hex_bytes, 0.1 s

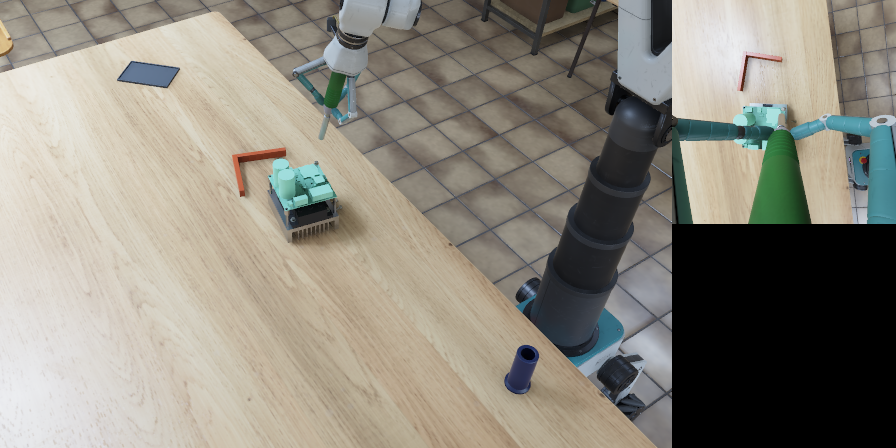R -3 898 1186, -20 97 16, 97 21 -9, 22, tips 0 -19 165, 14 7 165, -16 8 166. Base. Camera 1141, 1 72 69, 100 -1 0

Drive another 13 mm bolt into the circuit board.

7A98777E48EB887777F5D80080C7F4800800800800800800800800800
